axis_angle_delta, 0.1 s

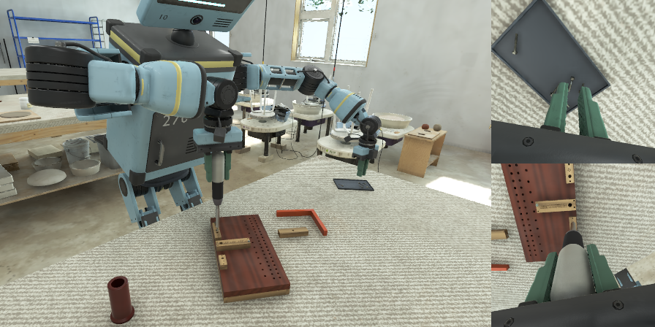R 373 -107 990, 0 0 -100, -41 -91 0, 35. L 452 626 815, 0 -1 -100, 18 98 -1, 14. Base. Camera 907 -564 1303, -64 67 -37, 71 70 4

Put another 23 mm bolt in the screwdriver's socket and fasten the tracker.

right position: 0.1 -0.1 -0.1; gripper: 0.1
left position: 0.0 0.0 0.0
